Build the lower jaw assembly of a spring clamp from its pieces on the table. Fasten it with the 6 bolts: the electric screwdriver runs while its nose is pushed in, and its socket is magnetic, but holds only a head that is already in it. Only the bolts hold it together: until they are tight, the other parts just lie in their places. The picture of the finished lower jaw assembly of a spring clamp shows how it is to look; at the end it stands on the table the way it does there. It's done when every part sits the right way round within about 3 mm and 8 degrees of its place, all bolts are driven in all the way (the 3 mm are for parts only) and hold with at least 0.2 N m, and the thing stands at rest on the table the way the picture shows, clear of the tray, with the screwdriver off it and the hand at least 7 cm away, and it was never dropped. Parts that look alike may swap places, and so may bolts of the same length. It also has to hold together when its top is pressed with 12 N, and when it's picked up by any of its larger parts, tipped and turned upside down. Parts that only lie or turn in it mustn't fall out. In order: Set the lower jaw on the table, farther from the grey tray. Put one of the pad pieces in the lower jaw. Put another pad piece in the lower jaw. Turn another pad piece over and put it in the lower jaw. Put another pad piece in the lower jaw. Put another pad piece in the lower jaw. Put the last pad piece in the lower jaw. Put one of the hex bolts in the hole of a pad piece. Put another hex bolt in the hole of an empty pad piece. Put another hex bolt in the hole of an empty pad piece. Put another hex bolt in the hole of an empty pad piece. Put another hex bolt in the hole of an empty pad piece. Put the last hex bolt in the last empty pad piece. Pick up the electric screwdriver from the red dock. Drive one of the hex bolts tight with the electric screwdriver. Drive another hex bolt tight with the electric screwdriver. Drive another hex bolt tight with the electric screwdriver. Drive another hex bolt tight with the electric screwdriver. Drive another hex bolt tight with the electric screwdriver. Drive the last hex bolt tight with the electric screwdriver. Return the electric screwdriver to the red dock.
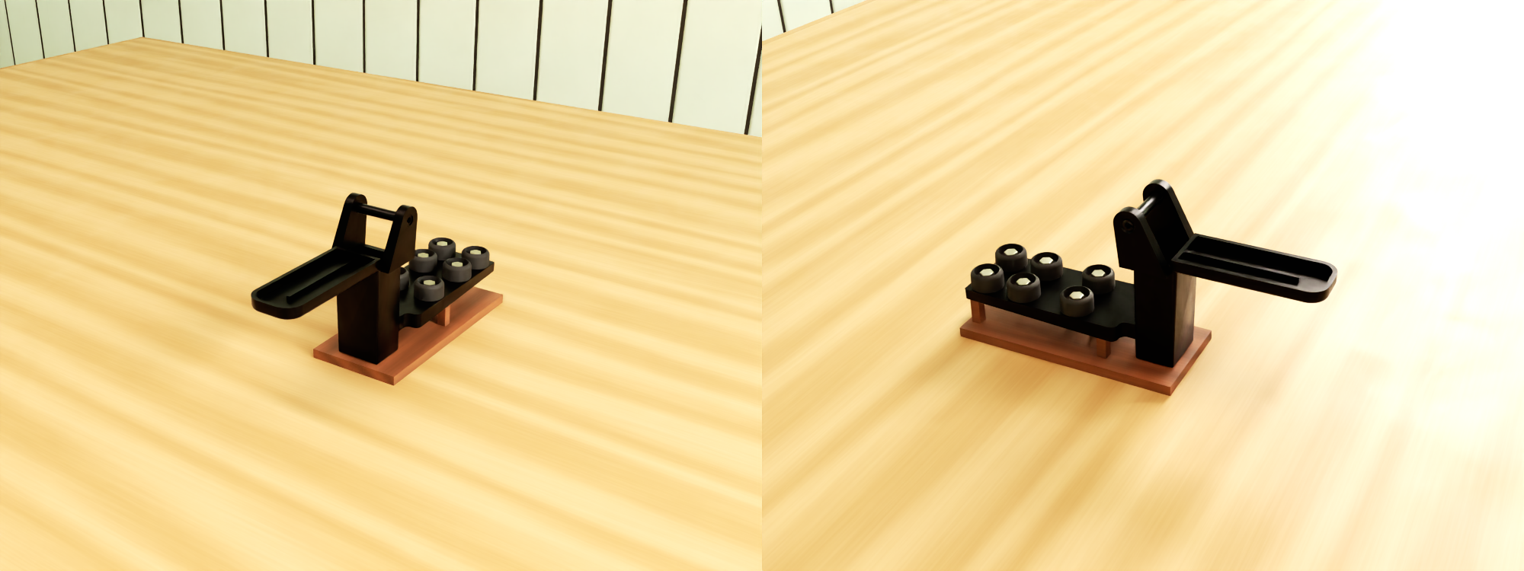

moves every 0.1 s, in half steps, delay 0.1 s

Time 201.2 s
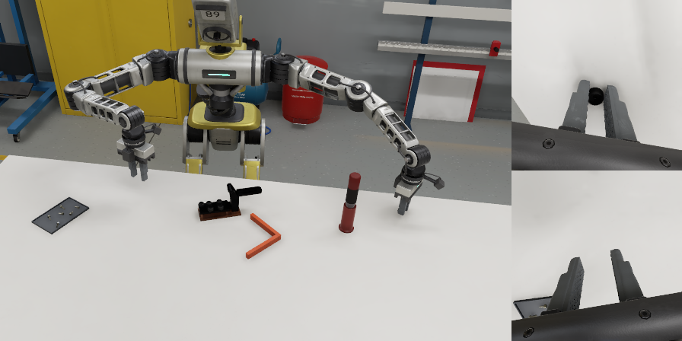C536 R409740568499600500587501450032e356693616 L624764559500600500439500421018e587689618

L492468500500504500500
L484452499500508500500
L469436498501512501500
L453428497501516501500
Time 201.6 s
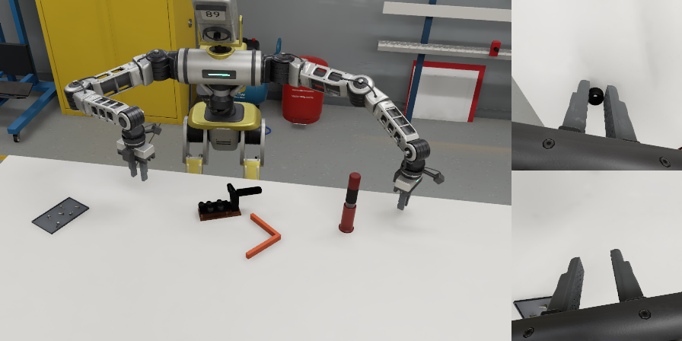C536 R409740568499600500587501450032e356693616 L622757559500600500436500423018e589685621

L442426495500520500500
L433428492500522500500
L429432491500522500500
L425436493501522501500
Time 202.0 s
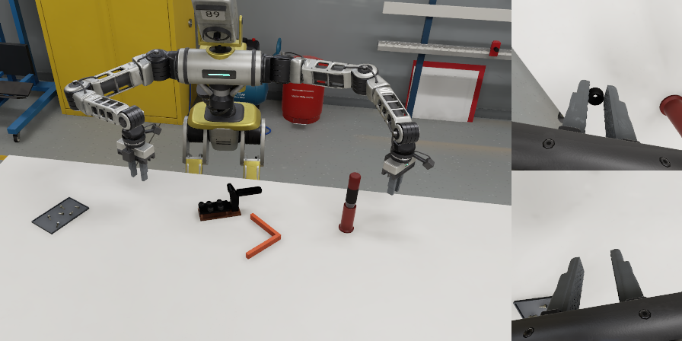C536 R409740568499600500587501450032e356693616 L610741558500600500426500433018e592678628

L419438496501522501500
L415440497501522501500
L412444497501522501500e491474495
L411450493500522500500
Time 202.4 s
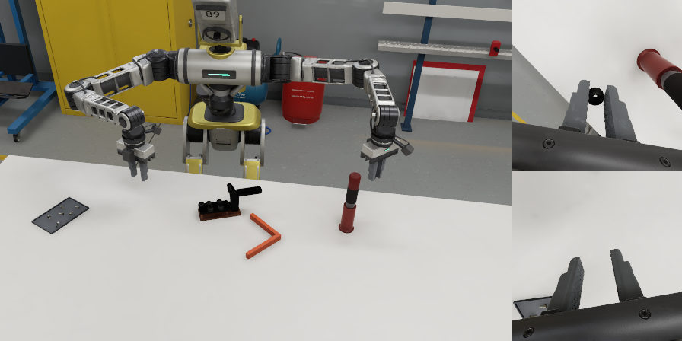C536 R409740568499600500587501450032e356693616 L592727557501600500415500447018e592674629

R500498500 L412456492500522500500
L411462490501522501500
L406466492501522501500
L402470490499522501500
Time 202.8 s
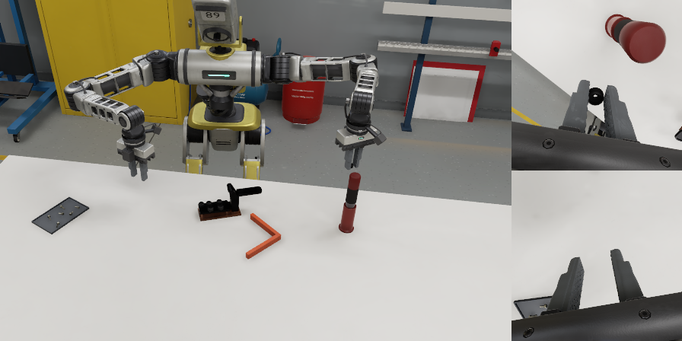C536 R409740568499600500587501450032e356693616 L572717556501600500408501462018e589668625

L403476489499522501500e472472466
L402480488501522501500
L401486492500522500500
L399496493500522500500
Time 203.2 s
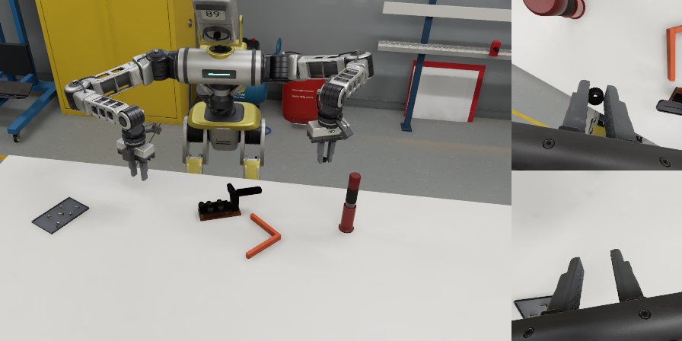C536 R409740568499600500587501450032e357693616 L550711553500600500402500478018e582663617

L401502492499522501500
L401506492500522503500
L404512492501522501500e448488459
L404516492500522500500
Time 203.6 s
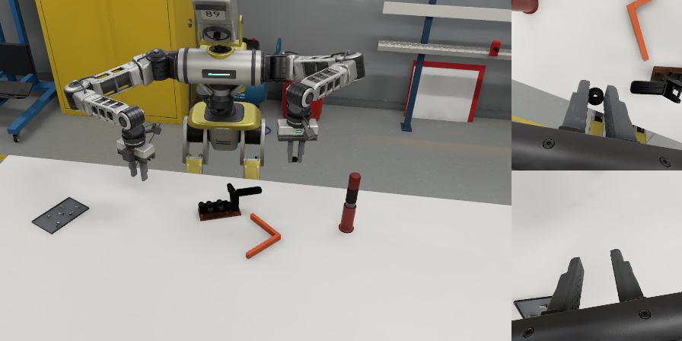C536 R409740568499600500587501450032e356693616 L528711552500600500400500496018e573660608

L404520492499522501500
L404526492499522501500
L405534493500522500500
L408542496500522500500
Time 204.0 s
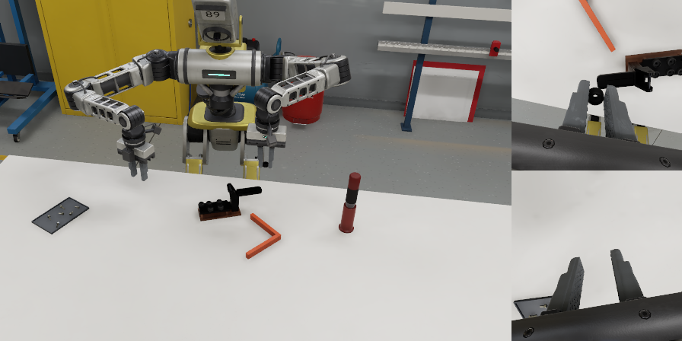C536 R409740568499600500587501450032e356693616 L506715550500600500401500513018e560659599

L408546496499522501500
L411550496499522501500
L412556494500522500500
L415560491500522500500
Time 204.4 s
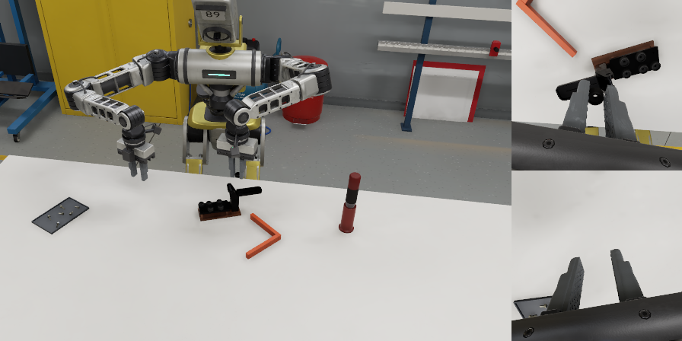C536 R409740568499600500587501450032e356693616 L486725550500600500404500530018e544664591

L420562491499522501500e427530481
L429564494499522501500
L440566496497520500500
L455568499497518500500
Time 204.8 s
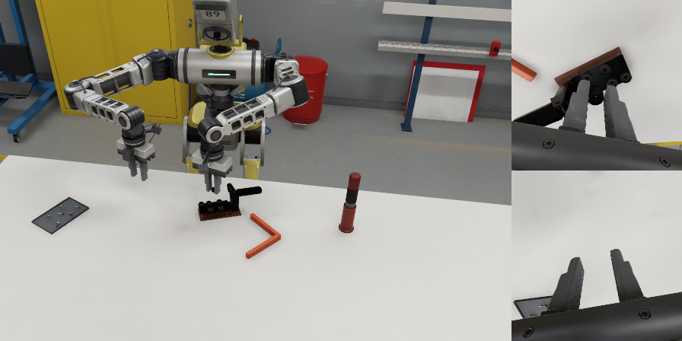C536 R409740568499600500587501450032e356693616 L468739548500600500411500545018e527672586

L469558498499514501500
L481542496500508500500
L491526497500504500500
L499516499
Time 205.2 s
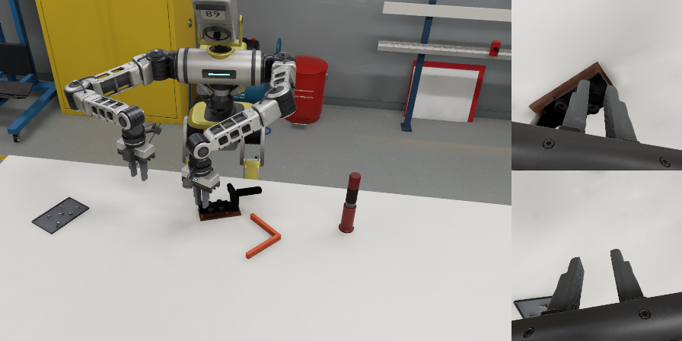C536 R409740568499600500587501450032e356693616 L460752548500600500416500555018e519680586

hold
hold
hold
hold
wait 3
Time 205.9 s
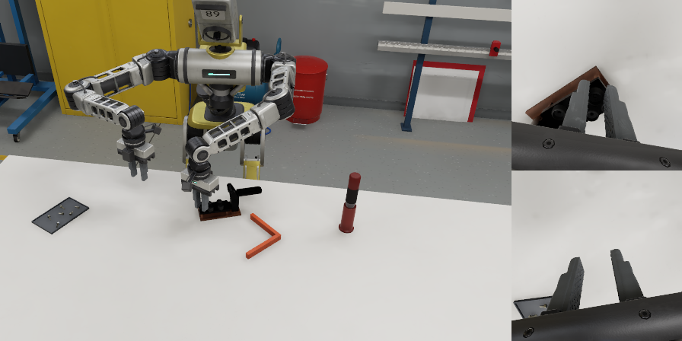C536 R409740568499600500587501450032e356693616 L460754548500600500417500555018e519681586

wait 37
L499502499
L499506499
L499510499
L499512499501500499500
L500512500
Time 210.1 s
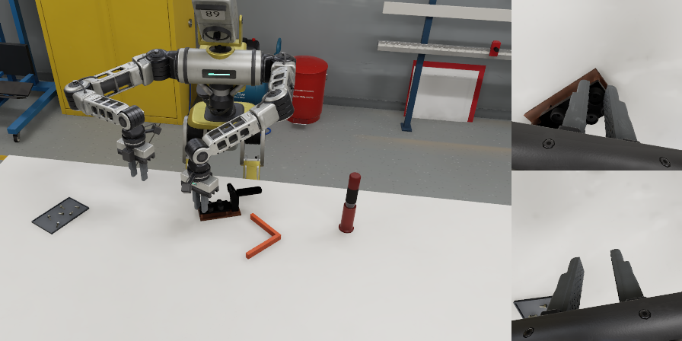C536 R409740568499600500587501450032e356693616 L459755547500600500417500555018e518682586

L500510500
hold
L500502500
hold
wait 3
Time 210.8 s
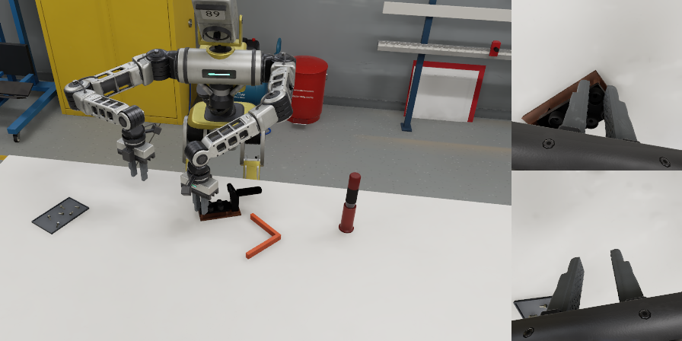C536 R409740568499600500587501450032e356693616 L459757547501600500417500555018e517683586

hold
hold
hold
hold
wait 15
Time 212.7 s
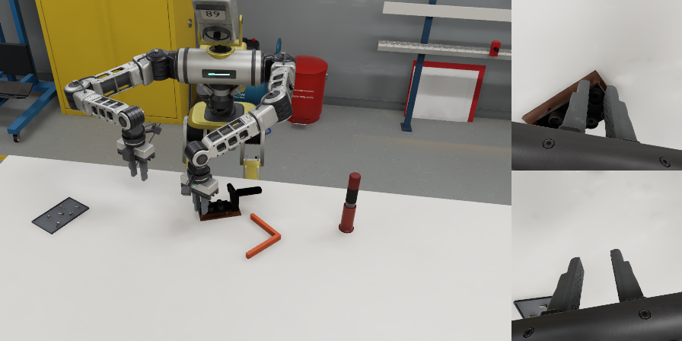C536 R409740568499600500587501450032e356693616 L459757547501600500417500555018e517683586

hold
hold
hold
hold
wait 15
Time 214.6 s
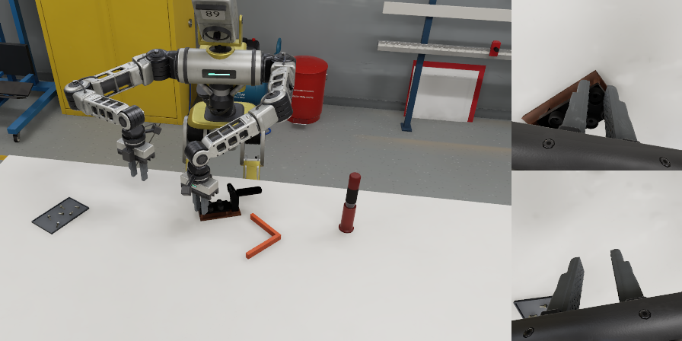C536 R409740568499600500587501450032e356693616 L459757547501600500417500555018e517683586

hold
hold
hold
hold
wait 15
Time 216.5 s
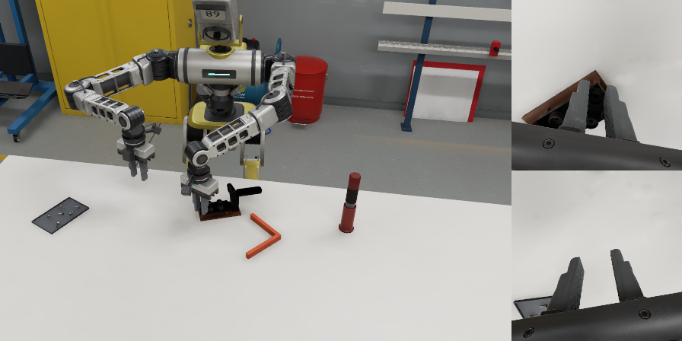C536 R409740568499600500587501450032e356693616 L459757547501600500417500555018e517683586

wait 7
L500502500500500500514
L500502500500500500505
hold
hold
hold
hold
R496500499500506500540 L500498500
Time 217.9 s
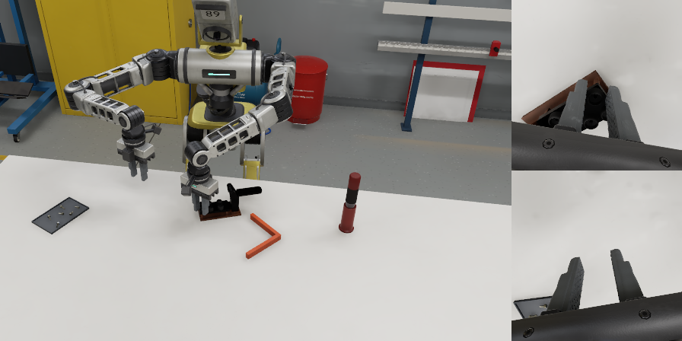C536 R409740568499600500587501450032e356693616 L460757547501600500417500555023e517683586

R491500497500516500540 L500492500
R484498496500532500540 L500486500
R476498497500550500525 L500482500
R469500495500566500500 L503476497501494501500
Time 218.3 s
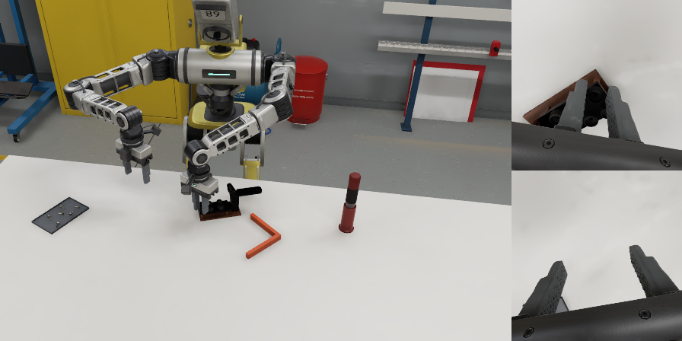C536 R407740567499600500579501439074e356693617 L459756547501600500417500555023e517682586

R463500493500580500500 L504470493502486504500
R457500490500588500500 L510466490504474507500
R456498489500590500500 L515466490507458510500
R453496489500590500500 L524468486510444512500
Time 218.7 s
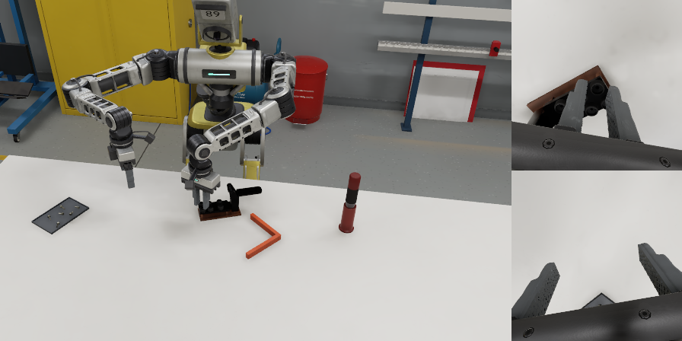C536 R399740566500600501532501405090e353693620 L461749546497600502411497545023e520679586

R454496490500590500500 L525472485515432516500
R456496492499590501500 L528472482518426516509
R456498492499588501500 L529470481522426515500
R454500493500588500500 L529470481526428513500
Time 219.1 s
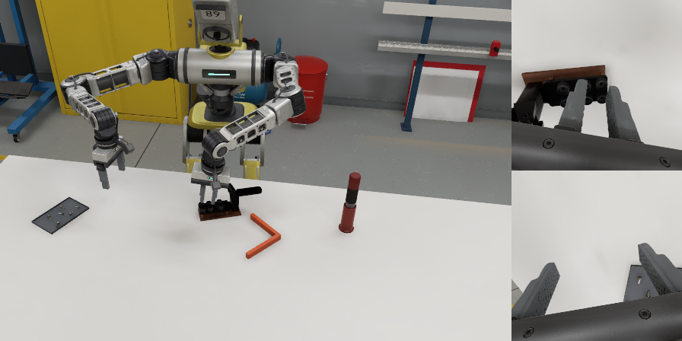C536 R389739564500600501464500407090e351693624 L466743543484598508401484496025e529678586

R456500492500590500500 L529472481527430512500
R457500490500590500500 L528474479529430510500
R456500492500590500500e493492510 L525474479533430509500
R456500492499590501500 L522478482534436507500
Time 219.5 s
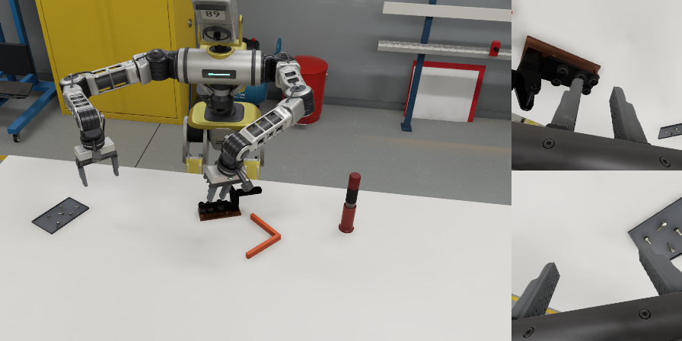C536 R379739562500600501413501451090e349693627 L473736538468594514421482442032e535678586

R454500490499590501500 L519480485530444506500
R453502492500590500500 L515484487524456506500
R454502493500590500500 L511488491519472504500
R454500493500588500500 L505494494510484501500
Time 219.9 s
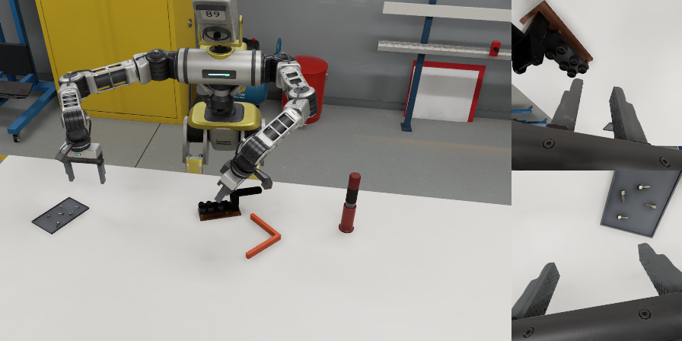C536 R369739560500600500402500519090e348692629 L477731535456588519454496411032e537679586

R454500493500588500500
R454500493500590500500
R454498490500590500500
R456496489501590501500
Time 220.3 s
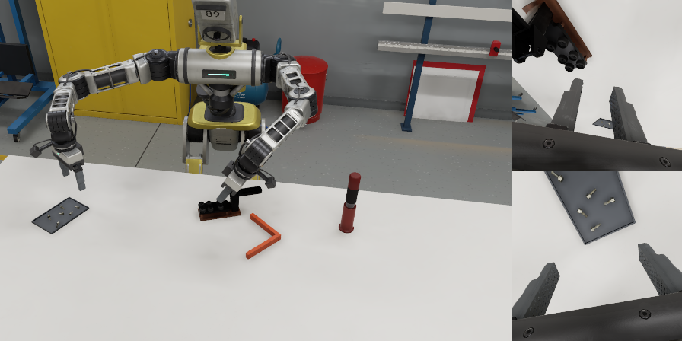C536 R358739559501600500436500577090e348692630 L478731534454587520460500408032e537680586

R459498489500590503500
R459498491499588501500
R454498493500588500500
R457498493500584500500
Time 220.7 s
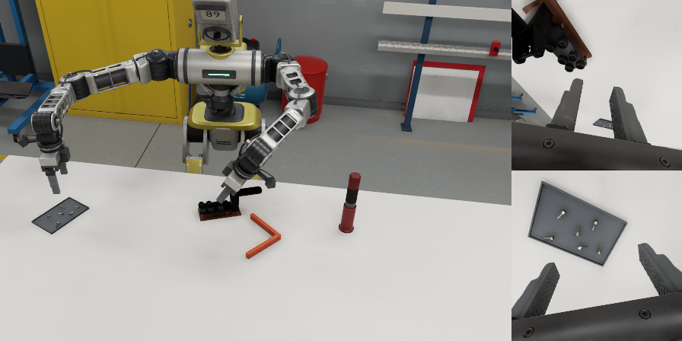C536 R349738557500600500500500600090e348692628 L478731534454587520460500408032e537680586

R466498493500574500500e503492494 L500500500
R476498494499558501500 Le499494501
R483498495499540501500
R490502496500522500500
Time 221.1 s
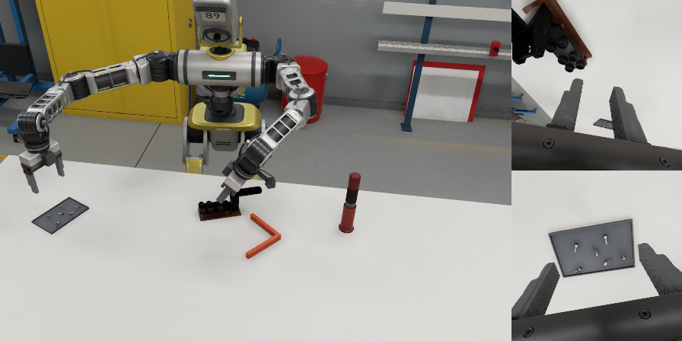C536 R341738555500600500554500584090e349691627 L478731534454587520460500408032e537679586

hold
L500500500
hold
hold
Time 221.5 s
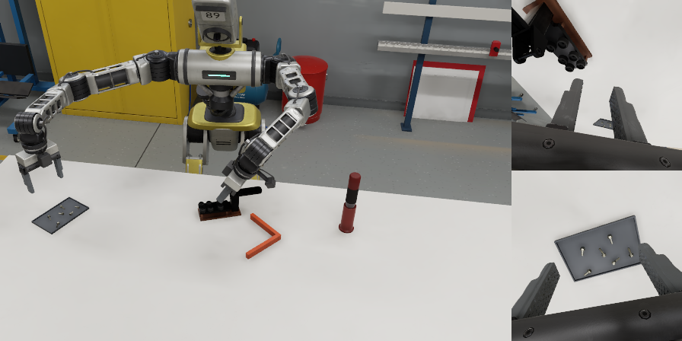C536 R340738555500600500562500579090e350691626 L478731534454587520460500408032e537679586

hold
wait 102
R500500500500500500460
R499502499500502500460
R498508496500506500460
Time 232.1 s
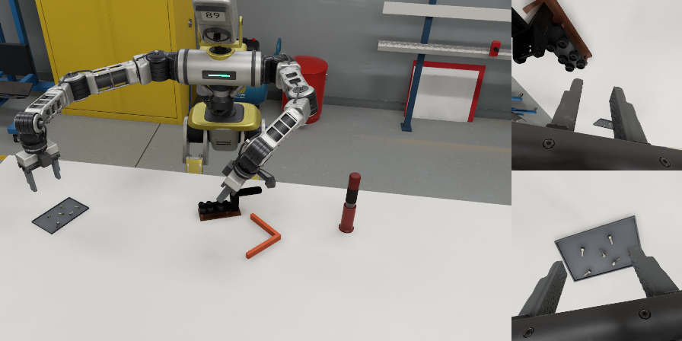C536 R340738555500600500562500579057e349691626 L478731534454587520460500408032e537679586

R501516493500508500467
R501520490500510500500
R501524487500512500500
R501528484500514500500
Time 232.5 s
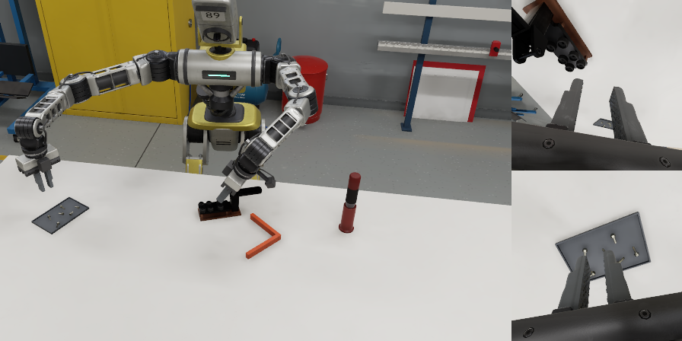C536 R340742553500600500567500574017e350692624 L478731534454587520460500408032e537679586

R498530484500514500500
R498528487500514500500
R497526486500514500500
R498528484500514500500
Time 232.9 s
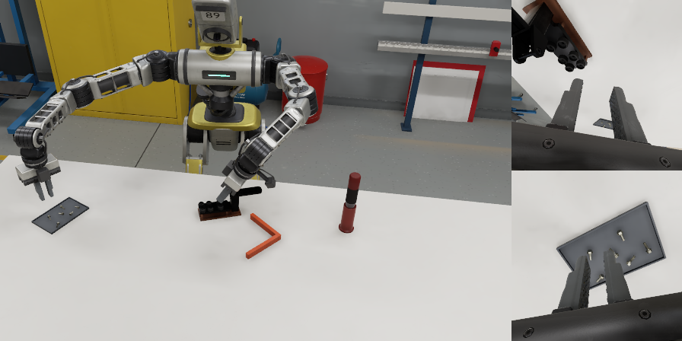C536 R339748550500600500575500567017e353694621 L478731534454587520460500408032e537679586

R500530486500514500500
R500530489499514501500
R498530490499512501500
R498532493500508500500
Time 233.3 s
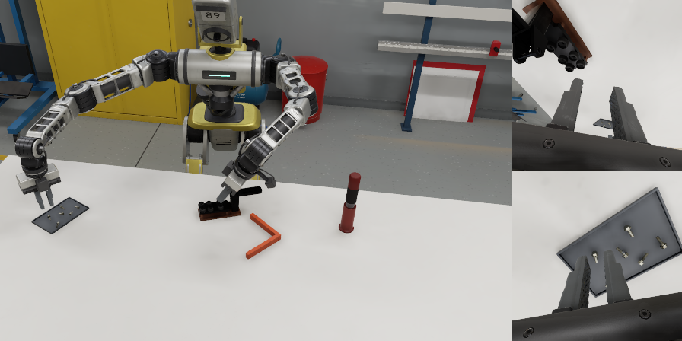C536 R339755547500600500581500558017e356696617 L478731534454587520460500408032e537679586

R498534496
R500530497500502500500
R500522500
R499516501
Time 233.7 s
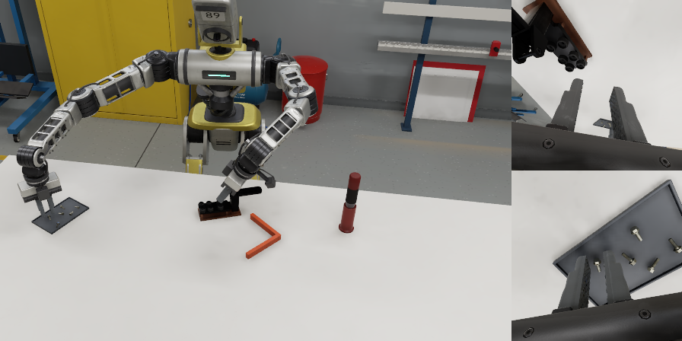C536 R339762546500600500583500555017e358699615 L478731534454587520460500408032e537679586

R499510501
R500506500
hold
hold
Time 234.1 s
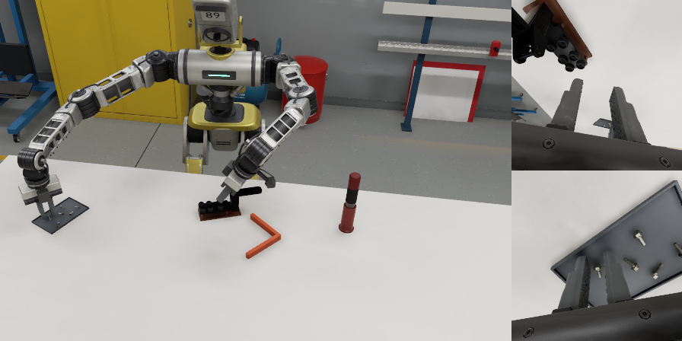C536 R339764546500600500583500555017e359700615 L478731534454587520460500408032e537679586

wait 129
R500500500500500500483
hold
hold
hold
